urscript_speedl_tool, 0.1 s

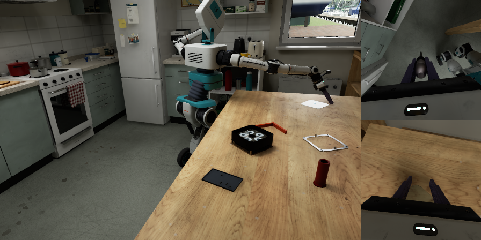R 1054 615 1691, 53 82 -22, -38 0 -93, 60. L 240 388 2561, 1 100 0, 39 0 -92, 29. Base. Camera 650, -2 39 92, 100 5 0

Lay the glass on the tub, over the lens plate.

speedl(in_tool([-0.025, 0.000, 0.038, 0.00, 0.00, 0.00]), a=5) # right
rq_move(135) # right
speedl(in_tool([0.000, 0.000, 0.000, 0.00, 0.00, 0.00]), a=5) # left
rq_move(255) # left
set_base([0.000, 0.000, 0.00])
